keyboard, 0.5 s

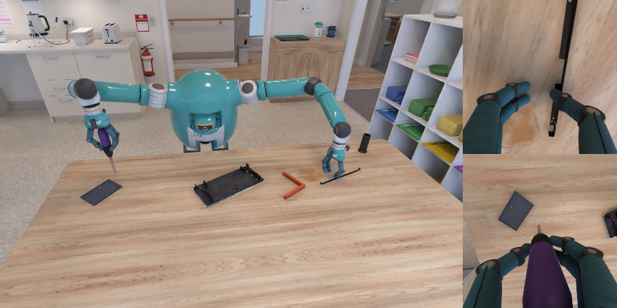R -488 565 910, 6 100 -1, 99 -6 13, 24, tips 0 -20 144, 12 22 146, -12 20 146. L 490 806 1065, 0 100 0, 47 0 -88, 30, tips 0 24 146, 12 -23 147, -12 -23 147. Base. Camera 1586, 0 55 84, 100 0 0

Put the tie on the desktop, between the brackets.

R> x15 index 0 1 0 L> a1 r8 w1 x1
